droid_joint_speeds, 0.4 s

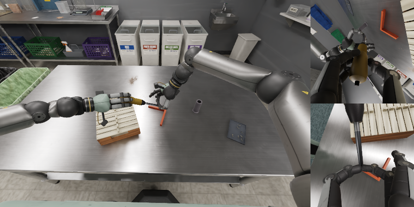R joints 86 24 -89 76 -70 23 127, 573 -4 170, -17 50 -85, 95 31 0, 0, tips 0 -9 129, 23 78 145, 0 5 130, -23 84 143. L joints 83 79 -105 125 -5 10 29, 522 142 263, 46 -83 -32, 47 54 -70, 31, tips 0 20 144, 23 -14 144, 0 -28 146, -23 -17 145. Torso joints 722. Base. Camera 134 3 686, 66 1 -75, 2 -100 0

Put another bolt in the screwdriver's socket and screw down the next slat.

[-0.01, 0.01, -0.01, -0.02, 0.00, 0.00, -0.02, 0.96, 0.000, -0.011, 0.000, 0.000, 0.016, -0.009, 0.000, 0.015, 0.000, 0.000, 0.009, -0.007, 0.02, 0.07, 0.02, 0.02, -0.04, 0.05, 0.01, 0.87, 0.000, 0.000, 0.000, 0.000, 0.000, 0.000, 0.000, 0.000, 0.000, 0.000, 0.000, 0.000, 0.000, 0.000, 0.000, 0.000]
